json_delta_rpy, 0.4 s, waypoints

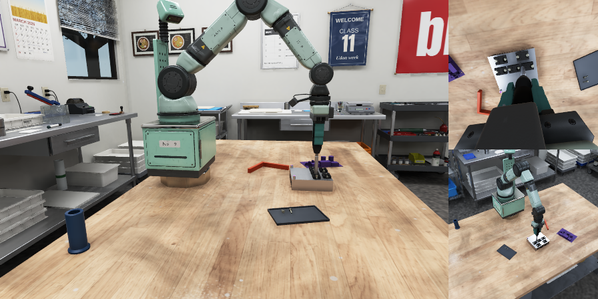R 495 -7 172, 0 1 -100, 5 -100 -1, 33. Camera 391 -1065 372, -21 95 -22, 98 21 -2

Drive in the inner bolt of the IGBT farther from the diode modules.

{"arm": {"position": {"x": -0.8, "y": -0.6, "z": -5.1}, "rotation": {"roll": -0.4, "pitch": -0.1, "yaw": -0.1}, "grip": 0.00}}
